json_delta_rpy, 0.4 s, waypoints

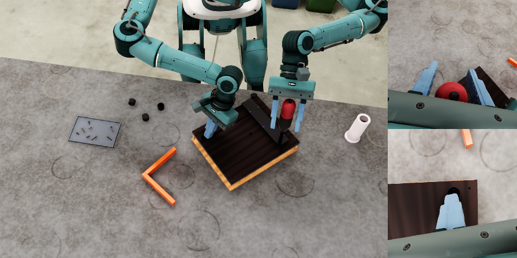R 532 -129 823, 19 -26 -95, -80 -60 0, 0. L 628 51 988, 73 -19 -66, -32 -94 -8, 50. Base. Camera 1154 -239 1830, -54 6 -84, 10 100 0

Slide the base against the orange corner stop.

{"right": {"position": {"x": -0.9, "y": 0.9, "z": -6.0}, "rotation": {"roll": 0.3, "pitch": 0.3, "yaw": 0.1}}, "left": {"position": {"x": 0.6, "y": 0.0, "z": -0.6}}}
